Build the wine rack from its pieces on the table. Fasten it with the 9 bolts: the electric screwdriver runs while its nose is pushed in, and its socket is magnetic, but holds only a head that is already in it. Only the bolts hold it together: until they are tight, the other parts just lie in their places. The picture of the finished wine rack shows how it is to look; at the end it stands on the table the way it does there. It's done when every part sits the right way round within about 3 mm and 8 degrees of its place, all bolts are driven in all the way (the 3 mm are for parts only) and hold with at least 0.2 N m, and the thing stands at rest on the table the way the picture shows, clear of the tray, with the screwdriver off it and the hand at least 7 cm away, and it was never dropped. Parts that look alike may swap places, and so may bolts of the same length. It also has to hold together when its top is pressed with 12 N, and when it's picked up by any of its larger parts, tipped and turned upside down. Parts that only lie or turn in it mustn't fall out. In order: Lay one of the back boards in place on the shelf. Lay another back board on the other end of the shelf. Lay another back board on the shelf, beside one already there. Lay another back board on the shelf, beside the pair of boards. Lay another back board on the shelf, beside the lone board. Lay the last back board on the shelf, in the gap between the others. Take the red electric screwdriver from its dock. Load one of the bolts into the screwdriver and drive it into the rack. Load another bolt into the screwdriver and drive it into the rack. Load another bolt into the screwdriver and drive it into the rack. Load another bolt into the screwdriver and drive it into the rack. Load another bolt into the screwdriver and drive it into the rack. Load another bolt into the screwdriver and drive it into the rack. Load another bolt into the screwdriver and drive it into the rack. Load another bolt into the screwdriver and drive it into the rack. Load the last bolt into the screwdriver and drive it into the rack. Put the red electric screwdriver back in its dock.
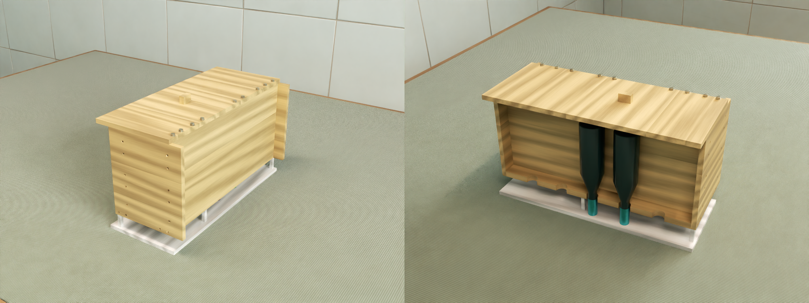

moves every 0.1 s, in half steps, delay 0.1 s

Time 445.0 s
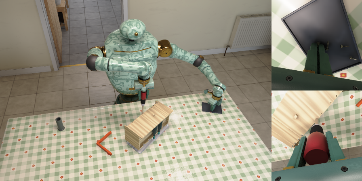C542 R516747506501600499402500481036e443693521 L649827559501600500577499564002e624761623

R500508500
hold
hold
R500508500
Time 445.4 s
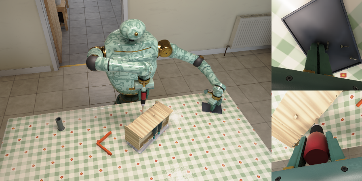C542 R516747506501600499402500481036e443694521 L649827559501600500577499564002e624761623

hold
hold
hold
R500508500
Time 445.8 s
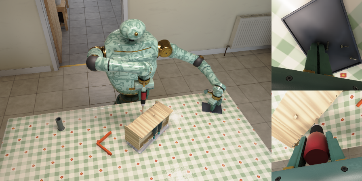C542 R516747506500600499402500481036e443694521 L649827559501600500577499564002e624761623

hold
hold
L500496500500502500500
R500508500 L500480500501506501500
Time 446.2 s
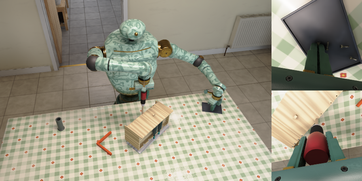C542 R516748506500600499402500481036e443694521 L649827559501600500577499563002e624760623

L497460500498516504500
L494442500495542512500
L492430499492566518500
L489424496490576519500
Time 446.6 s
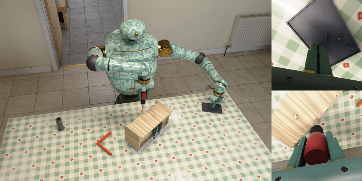C542 R516748506500600499402500481036e443694521 L648814559491600497594509532002e628752625

L481428493487576519500e516452500
R499510499 L464436486483576520500
L449446478480576520500
R500508500 L442454471476574518500
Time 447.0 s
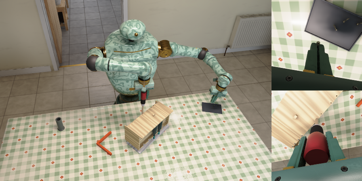C542 R516748506501600499402500481036e443694521 L641801555475597494594523475002e630743624

L438462469473572518500
L437470471471572518500
L435474472469572517500e501500489
L432474472465570515500
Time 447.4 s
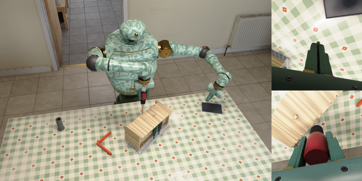C542 R516748506500600499402500481036e443694521 L630796549461592492569523431002e631740622

L430476472461568516500
L430478469458566516500
L430478469457566514500
R499510499 L430476469454564514500
